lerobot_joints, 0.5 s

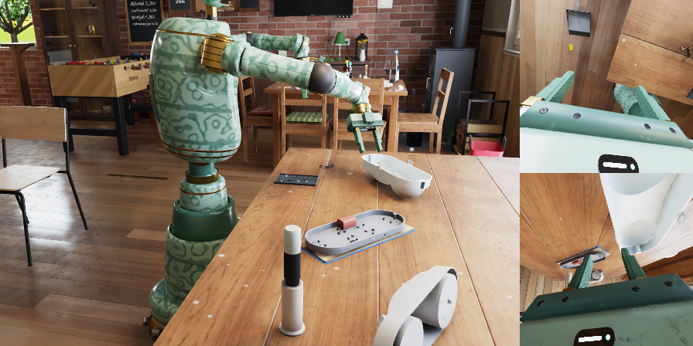R joints 84 32 -97 79 106 -134 7, 536 -323 142, -1 -65 -76, 100 2 -3, 52. L joints 99 53 -92 110 115 -101 67, 488 250 246, 15 0 -99, -37 -93 -5, 110. Torso joints 332. Base. Camera -90 -1632 542, 18 93 -32, 98 -20 -2
{"right_j1.pos": 83.7, "right_j2.pos": 31.5, "right_j3.pos": -96.9, "right_j4.pos": 79.1, "right_j5.pos": 105.6, "right_j6.pos": -134.2, "right_j7.pos": 7.2, "right_grip.pos": 47, "left_j1.pos": 98.7, "left_j2.pos": 53.4, "left_j3.pos": -91.9, "left_j4.pos": 110.4, "left_j5.pos": 114.7, "left_j6.pos": -101.5, "left_j7.pos": 67.0, "left_grip.pos": 100, "t1.pos": 332.3, "forward.pos": 0.0, "left.pos": 0.0, "turn_left.pos": 0.0}

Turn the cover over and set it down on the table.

{"right_j1.pos": 83.7, "right_j2.pos": 31.6, "right_j3.pos": -96.8, "right_j4.pos": 79.2, "right_j5.pos": 105.5, "right_j6.pos": -134.1, "right_j7.pos": 7.1, "right_grip.pos": 47, "left_j1.pos": 98.8, "left_j2.pos": 53.3, "left_j3.pos": -91.9, "left_j4.pos": 110.3, "left_j5.pos": 114.7, "left_j6.pos": -101.6, "left_j7.pos": 67.1, "left_grip.pos": 100, "t1.pos": 332.3, "forward.pos": 0.8, "left.pos": -0.1, "turn_left.pos": 4.3}
